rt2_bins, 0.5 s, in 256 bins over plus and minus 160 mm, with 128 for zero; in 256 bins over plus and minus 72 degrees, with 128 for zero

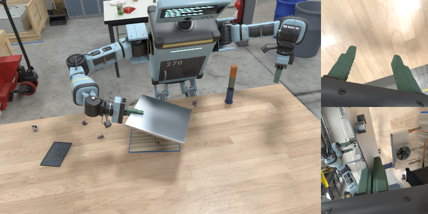R 509 -299 210, 16 95 -25, 0 -25 -97, 1. L 480 352 281, 0 -1 -100, -81 58 0, 60. Base. Camera 1379 -349 927, -77 12 -62, 19 98 -4

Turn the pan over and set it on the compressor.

0 88 112 97 147 128 147 254 128 128 128 128 128 128 116 128 128 128
